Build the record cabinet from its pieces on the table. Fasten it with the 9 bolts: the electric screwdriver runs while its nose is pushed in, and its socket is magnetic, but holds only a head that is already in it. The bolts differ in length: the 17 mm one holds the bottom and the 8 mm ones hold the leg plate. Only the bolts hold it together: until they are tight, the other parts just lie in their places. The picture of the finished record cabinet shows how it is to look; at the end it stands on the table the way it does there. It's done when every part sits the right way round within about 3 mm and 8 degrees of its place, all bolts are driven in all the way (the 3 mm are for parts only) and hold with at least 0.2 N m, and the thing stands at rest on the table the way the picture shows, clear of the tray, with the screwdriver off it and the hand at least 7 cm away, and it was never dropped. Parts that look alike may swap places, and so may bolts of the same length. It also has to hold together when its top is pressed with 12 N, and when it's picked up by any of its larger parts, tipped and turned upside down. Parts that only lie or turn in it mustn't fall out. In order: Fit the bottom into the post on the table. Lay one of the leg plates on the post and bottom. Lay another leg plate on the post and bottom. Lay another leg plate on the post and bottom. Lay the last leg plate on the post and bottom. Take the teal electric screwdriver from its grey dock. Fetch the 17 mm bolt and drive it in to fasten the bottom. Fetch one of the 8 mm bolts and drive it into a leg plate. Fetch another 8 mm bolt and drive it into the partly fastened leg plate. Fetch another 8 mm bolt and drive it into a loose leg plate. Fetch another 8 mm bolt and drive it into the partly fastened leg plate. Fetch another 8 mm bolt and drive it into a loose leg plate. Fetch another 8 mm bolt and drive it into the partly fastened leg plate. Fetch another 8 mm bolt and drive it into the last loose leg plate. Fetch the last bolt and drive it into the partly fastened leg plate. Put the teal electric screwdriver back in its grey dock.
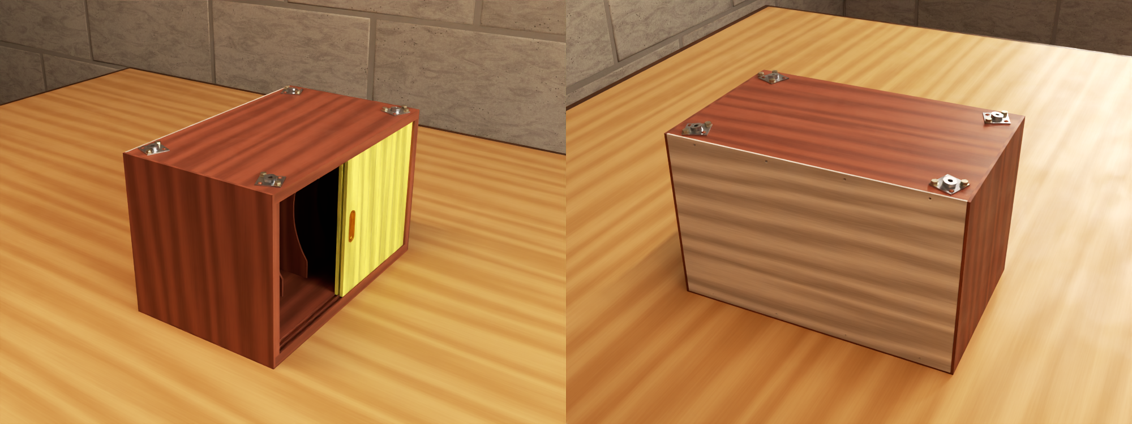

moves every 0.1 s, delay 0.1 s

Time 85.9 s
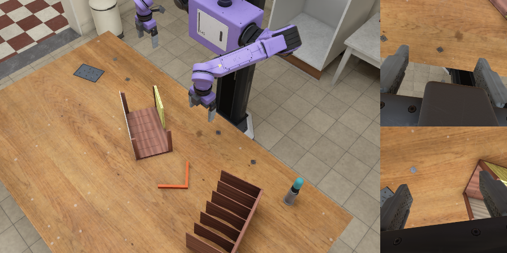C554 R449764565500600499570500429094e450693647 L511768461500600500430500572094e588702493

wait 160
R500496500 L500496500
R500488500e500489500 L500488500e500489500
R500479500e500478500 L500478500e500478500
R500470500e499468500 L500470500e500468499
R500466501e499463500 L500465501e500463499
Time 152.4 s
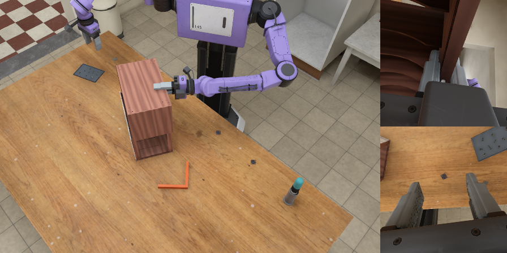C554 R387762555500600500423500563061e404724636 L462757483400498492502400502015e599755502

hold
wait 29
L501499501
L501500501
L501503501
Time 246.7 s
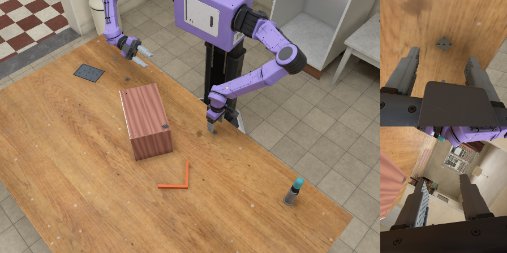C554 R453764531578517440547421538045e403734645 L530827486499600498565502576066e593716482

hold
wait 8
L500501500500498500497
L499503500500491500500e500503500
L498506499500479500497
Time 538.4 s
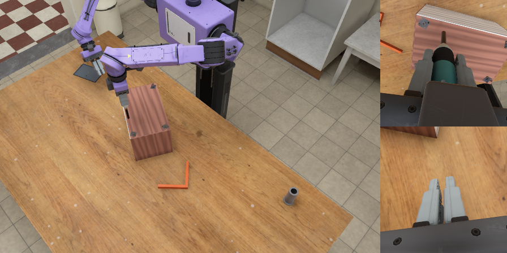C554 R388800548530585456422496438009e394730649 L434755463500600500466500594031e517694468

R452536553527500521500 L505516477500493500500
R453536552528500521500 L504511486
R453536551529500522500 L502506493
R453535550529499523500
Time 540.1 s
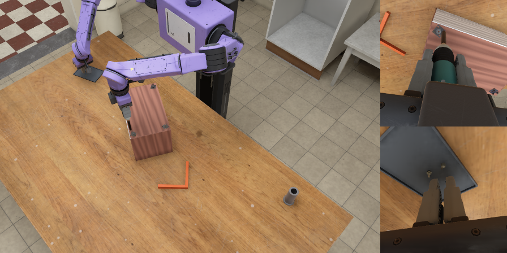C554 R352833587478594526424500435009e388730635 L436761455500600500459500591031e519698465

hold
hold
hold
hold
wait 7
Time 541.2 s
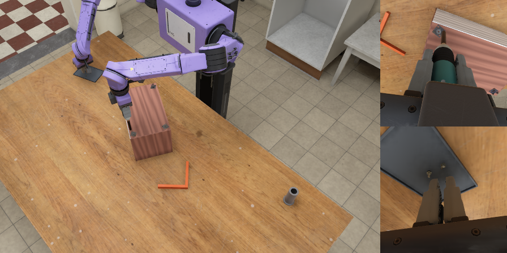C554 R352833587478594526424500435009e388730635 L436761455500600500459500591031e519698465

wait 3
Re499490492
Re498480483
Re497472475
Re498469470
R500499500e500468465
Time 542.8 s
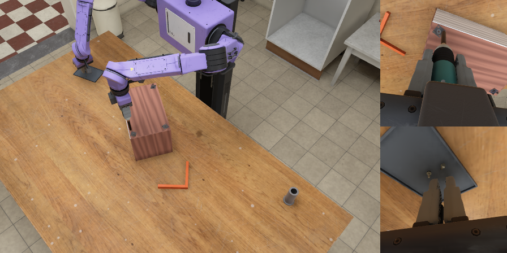C554 R352833587478594526424500435009e389712614 L436761455500600500459500591031e519698465

hold
R500500500500501500500
R500502500500508500500 L501502501
R501506501500516500500 L501504501
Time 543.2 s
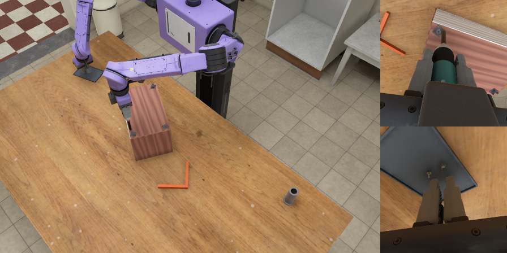C554 R352833587478594526423500437009e389712614 L436761455500600500459500591031e519698465

R501510502500526500500 L502507501
R501513502500530500500 L502508501
R501512501500525500500 L502507501
R501510500500515500500 L501505501
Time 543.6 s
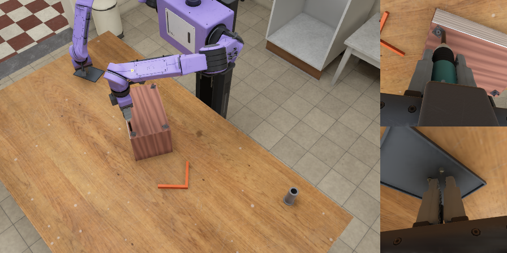C554 R352837587487594532407500462009e388716608 L436764455500600500459500591031e519699464

R501507500500507500500 L501503501
R500505501 L501502501
hold
hold
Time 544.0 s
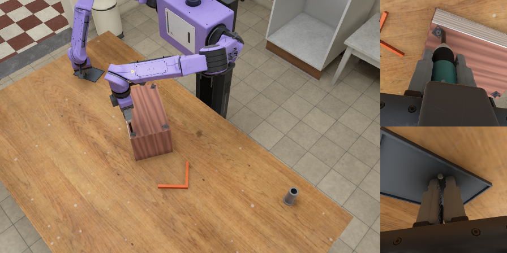C554 R352838587489594533405500468009e387718607 L436765455500600500459500591031e519699464

hold
hold
hold
hold
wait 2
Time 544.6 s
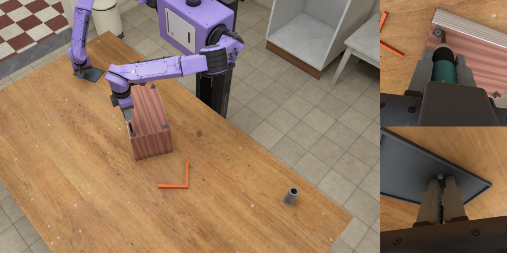C554 R352838587489594532405500468009e387718607 L436765455499600500459500591031e520699464

hold
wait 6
R500501501500500500491
hold
hold
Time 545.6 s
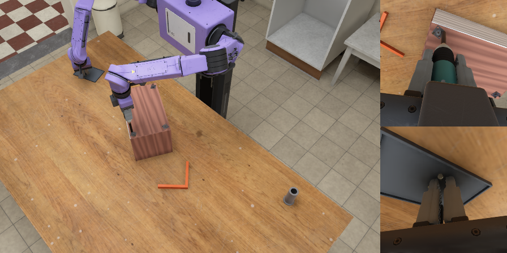C554 R352838587489594532405500468002e387718607 L436765455499600500459500591031e520699464

hold
L500500501
R500499500e499500504 L500501501
R502495499499499499500 L500503501
R505487494496499497500 L500505501
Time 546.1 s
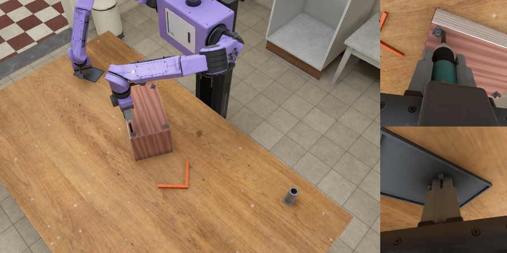C554 R352838587489594533405500468002e387718608 L436766455499600500459500591031e519699464

R511479488491498494500 L501507501
R520470478485497490500 L501508500
R528465469481496486500e506487546 L500507500
R535463460478495485500 L500506500
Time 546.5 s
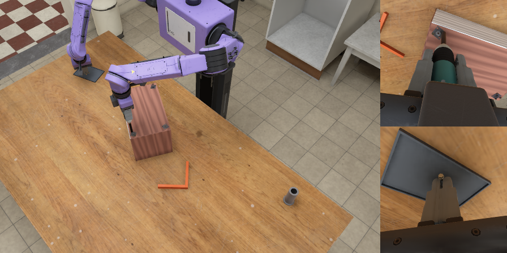C554 R356831583495597522406503465002e388713618 L436767455499600499459500591031e519699464

R540462455478494485500e507496542
R542462452479495486500 L500505500
R543463451480495487500e506500527
R544464450481496488500
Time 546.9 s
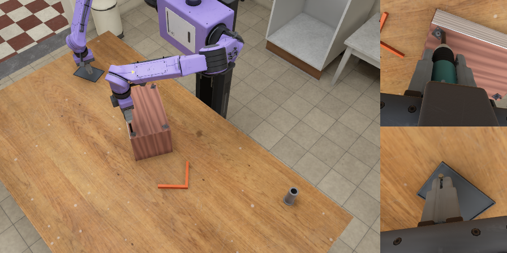C554 R369819569510599498409509458002e391711629 L436767455500600499459501591031e519699464

R544465450481496488500 L500506500
R543466450481496489500e502504511
R543466451481496490500
R543467451481496490500e499507505
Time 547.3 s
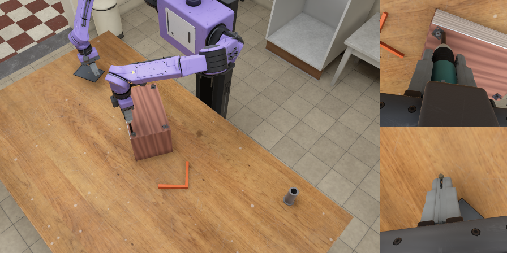C554 R381809555521596481412510453002e391711632 L436767455499600499459501591031e519699464

R544468450481496490500
R545469450481497490500e496508498
R545469449480497491500
R545469449479497491500
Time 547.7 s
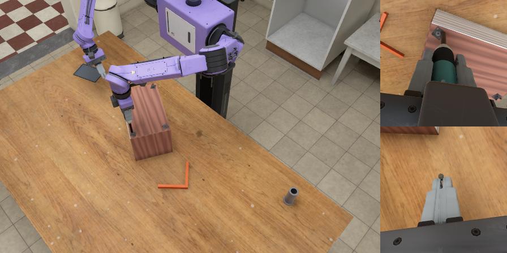C554 R396798540532587463416509447002e391712633 L436767455500600499459501591031e519699464

R546470449478497491500e494513491 L500506500
R545472449478497490500
R543474451478498491500
R538479455482499492500
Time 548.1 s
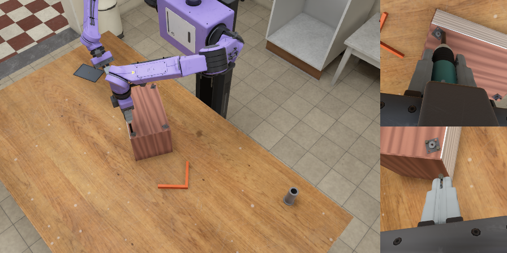C554 R411789523542573446418504443002e389715630 L436767455499600499459501591031e519699464

R532485462486499494500
R523491471
R515496481
hold
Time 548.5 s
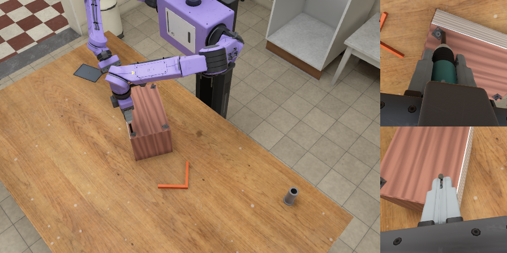C554 R422783511548560435419500441002e387719623 L436767455500600499459500591031e519700464

hold
hold
R500501499
hold
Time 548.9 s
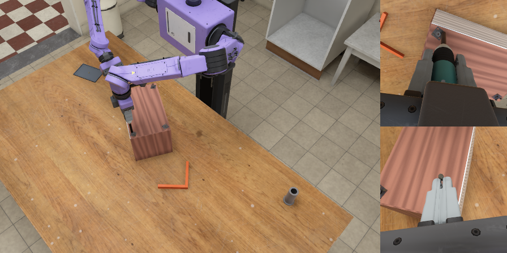C554 R424782508548558435419500441002e387719621 L436767455500600499459500591031e519700464

hold
hold
hold
hold
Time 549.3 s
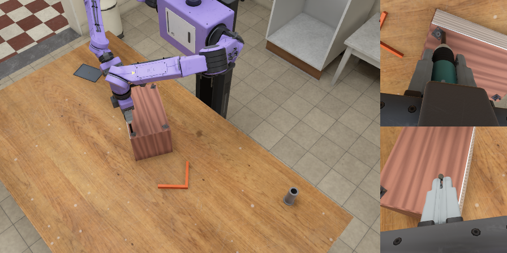C554 R424782508548558435419500441002e387719621 L436767455499600499458500591031e519699464

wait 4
L500504500
L500503500
L500500500
L500497500
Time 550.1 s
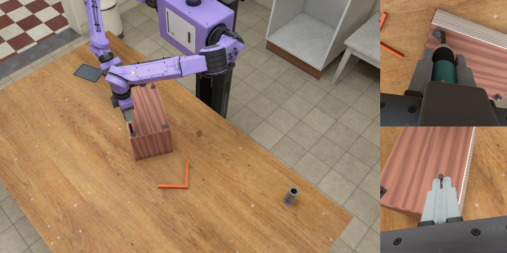C554 R424782508548558435419500441002e387719621 L436767455500600499459500591031e519699464

L500493500
L500488500
L500480503500498500500e501495503
L499471507500494500500
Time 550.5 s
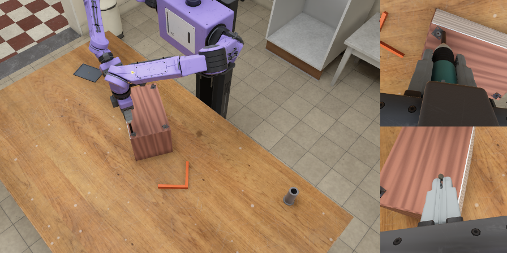C554 R423783508548559435419500441002e387719621 L436766455500600500459500591031e519699464

L498468516500489500500
L496466527500483500500
L494467539500478500500
L491469551500475500500e492472526
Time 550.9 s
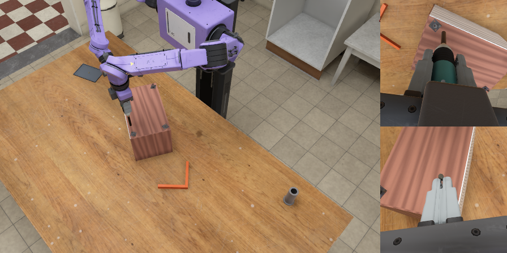C554 R424782508548559435419500441002e387719621 L436757459500600500450500586031e519695467

L489473559500476499500
L489477564500479499500
L489482564500483500500e487478530
Re499504502 L488488563500488500500
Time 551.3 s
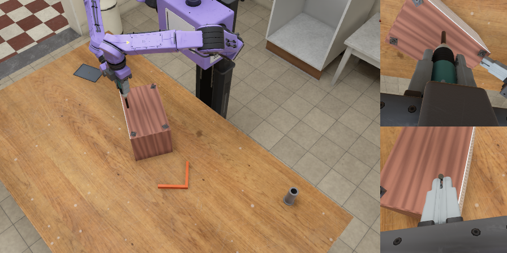C554 R423782508548559435419500441002e387719621 L432747479500600500427500568031e515683479

L488493560500493500500
L488499552
L490503542
L493505528
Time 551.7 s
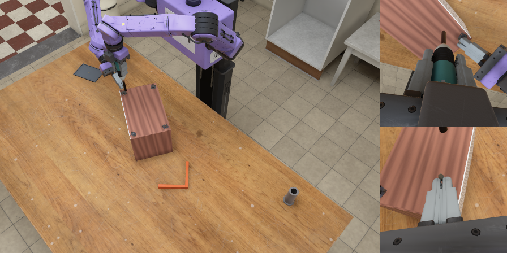C554 R423783508548559435419500441002e387720621 L428745498500600499421501562031e510680487

L496504517
L498502507
hold
hold
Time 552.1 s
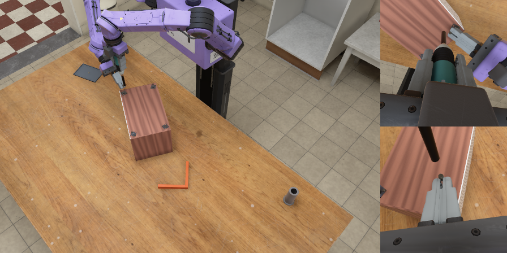C554 R423783508548558435419500441002e387720621 L426746504500600499421501562031e508680489

hold
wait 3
L502499500500499501500
hold
hold
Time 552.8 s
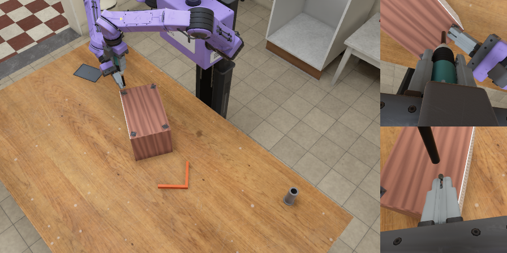C554 R423783508548558435419500441002e387720621 L426746504500600500421500561031e508679489

L500499500500500500500
L500499500
hold
hold
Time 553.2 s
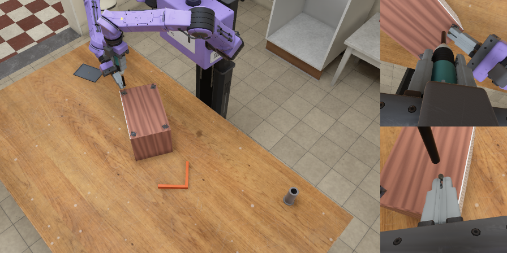C554 R423783508548559435419500441002e387720621 L426746504500600500421500561031e508679489

L499500502
L497502504
L494505506
L493507507e491506500
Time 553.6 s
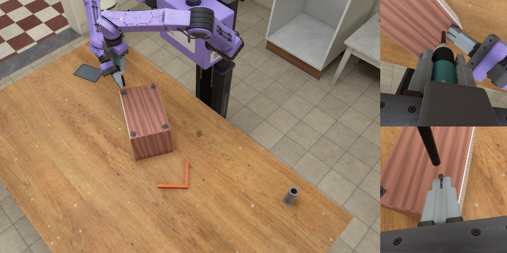C554 R424783508548559435419500441002e387720621 L426747505500600500421500561031e508680490

L494507506
L496506503
R501499500 L499503501
hold
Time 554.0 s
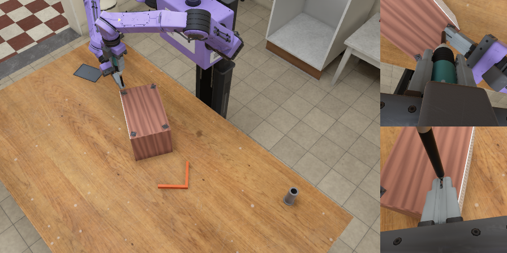C554 R423783508548558435419500441002e387720621 L423749506500600500421500561031e505681490

hold
R500499500499500500500
hold
hold
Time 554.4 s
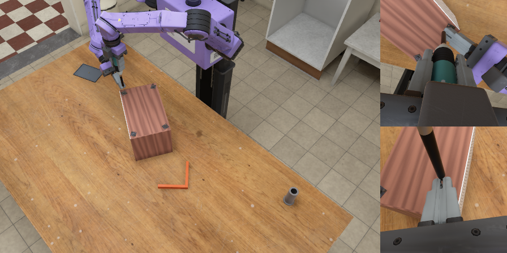C554 R424783508548558435419500441002e387720621 L424749506500600499421500561031e505681490

hold
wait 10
L500500501500509500500
L500500501500522500500
L500500501500535500500
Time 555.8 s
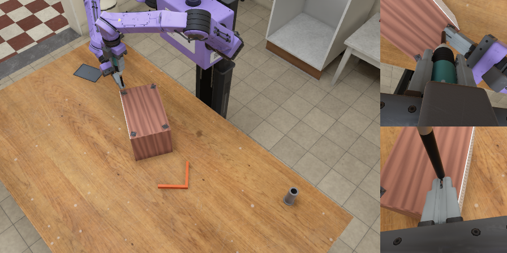C554 R423783508548558434419500441002e387720621 L424749506500600500422500562031e505681489

L500500500500541500500
L500500499501544500500
L500500500500544500500
L500500500500544500500
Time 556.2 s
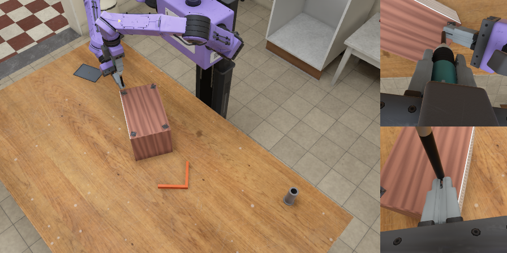C554 R423783508548558434419500441002e387720621 L424749507500600500460500592031e504686484

L500500500500544500500
L500500501500544500500
L501499500500544500500
L501499500500535500500
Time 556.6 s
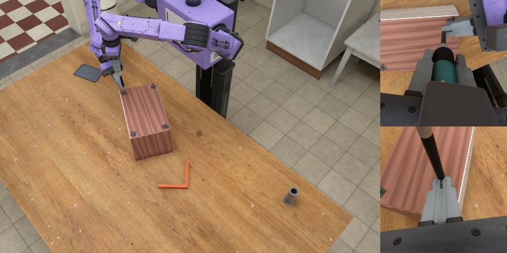C554 R423782508548558434419500441001e387720621 L424750507500600500509500600031e504690480

L501499500500522500500
hold
L500499500
hold
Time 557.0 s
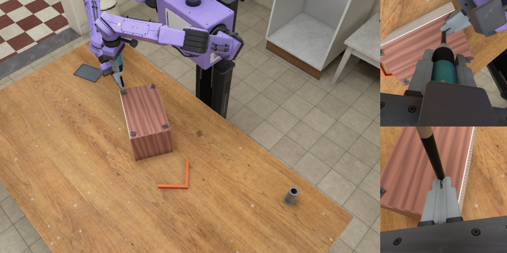C554 R423782508548558434419500441002e387720621 L424750507500600500533500594031e503691479

hold
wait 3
L500499500499500500500
hold
hold
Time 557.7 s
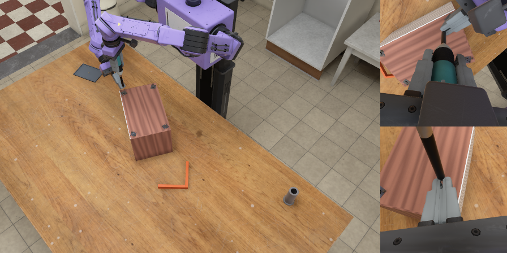C554 R423782508548558434419500441002e387720621 L424750507500600500534500594031e503691479

hold
hold
L501499500
hold
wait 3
